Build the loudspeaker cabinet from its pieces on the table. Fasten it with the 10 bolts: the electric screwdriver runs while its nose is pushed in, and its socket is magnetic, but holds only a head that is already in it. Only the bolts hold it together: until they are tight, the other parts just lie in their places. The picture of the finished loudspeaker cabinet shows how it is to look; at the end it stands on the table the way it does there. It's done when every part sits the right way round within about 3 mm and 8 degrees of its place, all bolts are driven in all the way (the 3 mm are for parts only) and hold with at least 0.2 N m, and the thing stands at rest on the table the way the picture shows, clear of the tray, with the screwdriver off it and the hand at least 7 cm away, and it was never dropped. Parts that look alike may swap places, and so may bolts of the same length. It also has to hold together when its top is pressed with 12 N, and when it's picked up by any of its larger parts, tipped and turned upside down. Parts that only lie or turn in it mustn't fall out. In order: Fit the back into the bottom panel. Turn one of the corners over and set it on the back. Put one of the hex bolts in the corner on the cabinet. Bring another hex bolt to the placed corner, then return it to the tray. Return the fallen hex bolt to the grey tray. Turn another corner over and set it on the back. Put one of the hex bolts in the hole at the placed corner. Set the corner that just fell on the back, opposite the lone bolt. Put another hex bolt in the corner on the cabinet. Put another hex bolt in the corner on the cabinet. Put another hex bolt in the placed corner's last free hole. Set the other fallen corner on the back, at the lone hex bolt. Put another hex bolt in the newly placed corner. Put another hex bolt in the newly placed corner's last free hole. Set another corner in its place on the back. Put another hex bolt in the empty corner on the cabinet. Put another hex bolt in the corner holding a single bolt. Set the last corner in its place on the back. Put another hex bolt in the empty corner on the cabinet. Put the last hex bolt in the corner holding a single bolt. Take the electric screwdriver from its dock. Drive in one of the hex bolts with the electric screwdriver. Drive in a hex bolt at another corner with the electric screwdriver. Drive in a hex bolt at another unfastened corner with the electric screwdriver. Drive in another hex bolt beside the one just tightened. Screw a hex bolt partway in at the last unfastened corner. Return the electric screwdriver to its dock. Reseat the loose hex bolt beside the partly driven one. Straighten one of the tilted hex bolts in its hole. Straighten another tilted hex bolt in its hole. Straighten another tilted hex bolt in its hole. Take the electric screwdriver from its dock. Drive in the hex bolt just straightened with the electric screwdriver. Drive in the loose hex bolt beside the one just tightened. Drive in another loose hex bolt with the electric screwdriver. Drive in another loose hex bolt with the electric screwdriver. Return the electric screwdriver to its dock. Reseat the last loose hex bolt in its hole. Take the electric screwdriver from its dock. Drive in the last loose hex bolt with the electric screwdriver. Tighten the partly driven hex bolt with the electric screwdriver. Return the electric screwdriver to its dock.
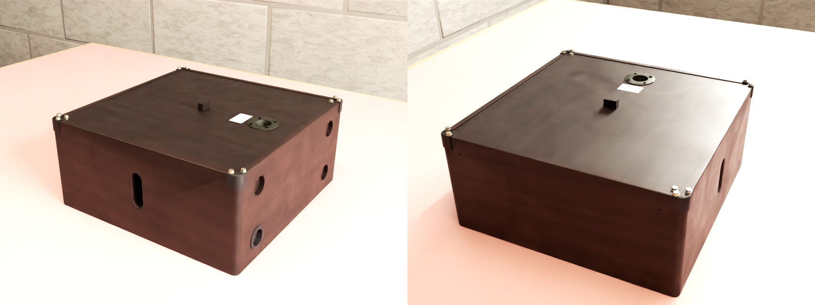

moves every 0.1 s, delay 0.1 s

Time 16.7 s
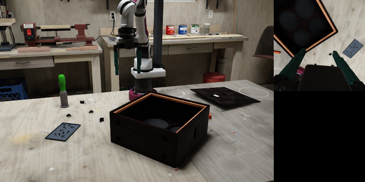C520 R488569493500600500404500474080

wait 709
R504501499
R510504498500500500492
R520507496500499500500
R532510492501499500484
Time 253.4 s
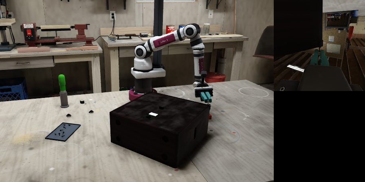C520 R572598491490494401599490491006

R500500500
hold
hold
hold
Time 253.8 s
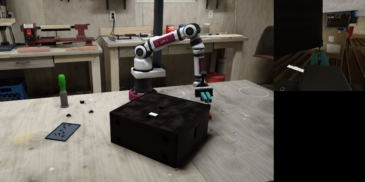C520 R572598491490495401599490491006

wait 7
R500499500
R500500500
hold
R499501500
hold
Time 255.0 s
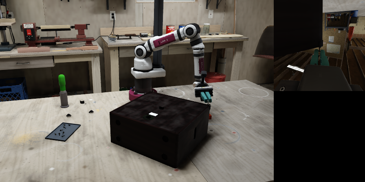C520 R572598491490495401599490491006

R500501500
R500502500
R500503500
R500500500
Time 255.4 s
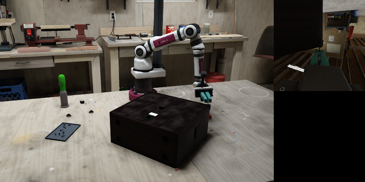C520 R572598491490494401599489491006

hold
hold
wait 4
R501500500
hold
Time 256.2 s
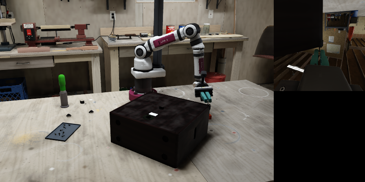C520 R572598491490495401599490491006

R500498501
R500497501
R500496500
hold
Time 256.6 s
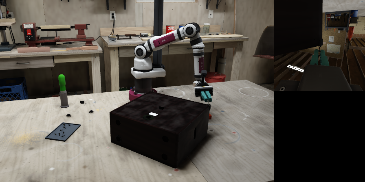C520 R573597491490495401599490491006

R500498500
hold
hold
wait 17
R500502500
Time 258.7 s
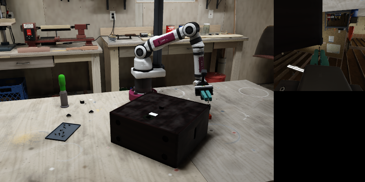C520 R573597491490495401599490491006

R500503500
R500503500
R501503500
R501503500
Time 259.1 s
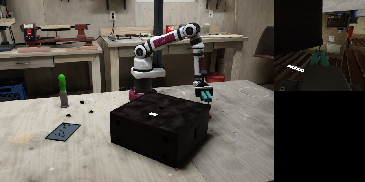C520 R573598491490495401599490491006

R500502501
R500500500
R500500500
hold
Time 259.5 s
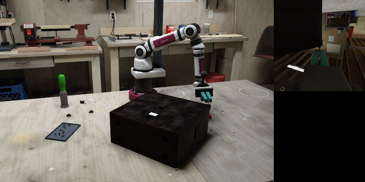C520 R573598491490495401599490491006

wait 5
R499500500
hold
R499501499
hold
R499500499
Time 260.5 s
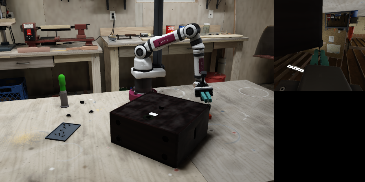C520 R573598491490495401599490491006

R499500498
hold
R499501498
R499502498
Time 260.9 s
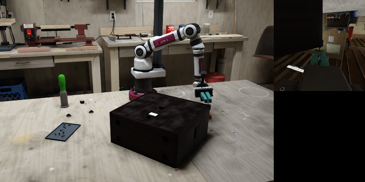C520 R572598491491495401599490491006

R499503498
R499503498
R499503498
hold
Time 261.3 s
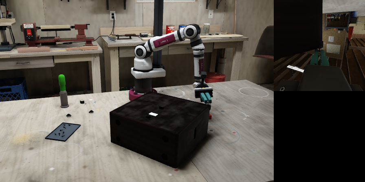C520 R573599491491495401599490491006

R499502498
hold
hold
hold
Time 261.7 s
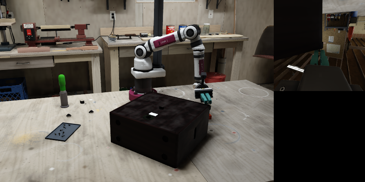C520 R573600491491494401599490491006

hold
hold
hold
R500502498
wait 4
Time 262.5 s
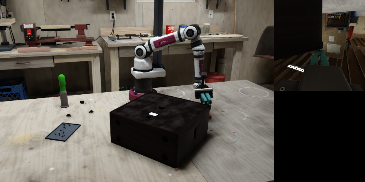C520 R573600491490494401599490491006

hold
hold
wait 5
R499503499
hold
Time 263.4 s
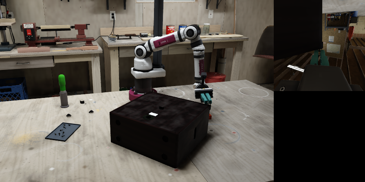C520 R573600491490494401599490491006

hold
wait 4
R499502499
R499501498
hold
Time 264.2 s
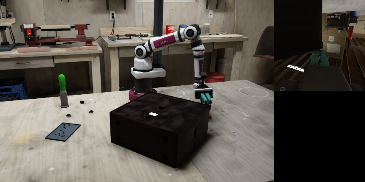C520 R573600491491494401599489491006

hold
R500501498
hold
hold
hold
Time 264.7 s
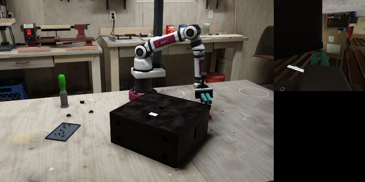C520 R573600491490495401599490491006

R500502498
R500502499
hold
R500502499
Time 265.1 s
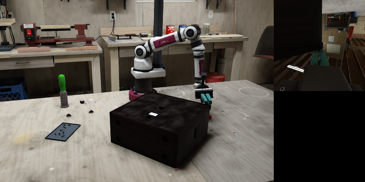C520 R573600491490494401599489491006

hold
hold
hold
hold
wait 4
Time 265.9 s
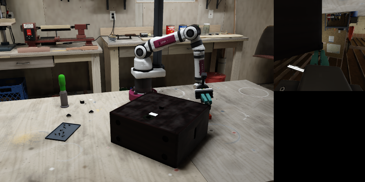C520 R573600491490495401599489491006

R500502499
R500501499
R500501499500500501500
R499500500499500502500
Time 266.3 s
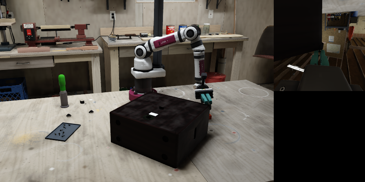C520 R573600491490494401599490491006

R499500501497500503500
R499500501496501503500
R499500501495501503500
R499500501496501503500
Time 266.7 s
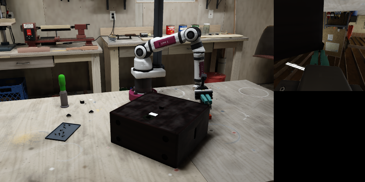C520 R573600491491490401599493492006

R499500501497499502500
R500501500498498501500
R499501500499500501500
hold
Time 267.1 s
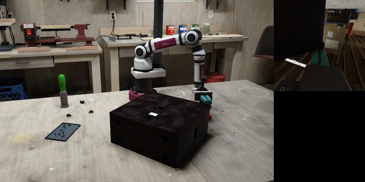C520 R573600491492485402600495492007

R499502500
hold
hold
hold
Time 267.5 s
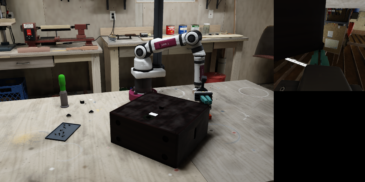C520 R573600491492484402600496492006

hold
hold
hold
hold
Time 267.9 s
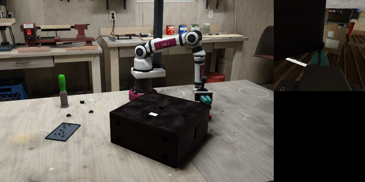C520 R573600491491484402600496491006

hold
R500501499
hold
R500502499
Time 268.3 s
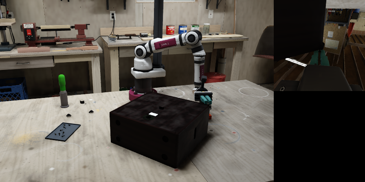C520 R573600491492484402600496492006

hold
hold
hold
R500502499
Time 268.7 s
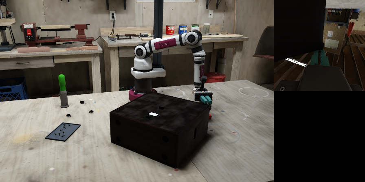C520 R573600491492484402600496492006

hold
hold
hold
hold
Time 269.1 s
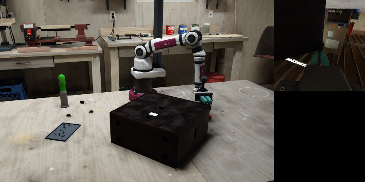C520 R573600491491484402600496492006

hold
hold
hold
hold
